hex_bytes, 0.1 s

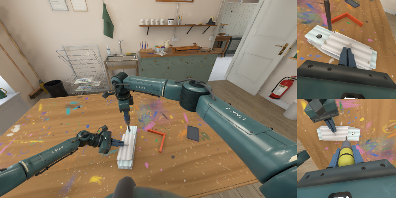R -121 413 410, 0 100 0, -21 0 98, 34. L -160 585 340, 81 56 19, 23 1 -97, 3. Base. Camera 1403, 0 60 80, 100 0 0

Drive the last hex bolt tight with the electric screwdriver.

862817813800800800FFF800800800800800800F14800800800
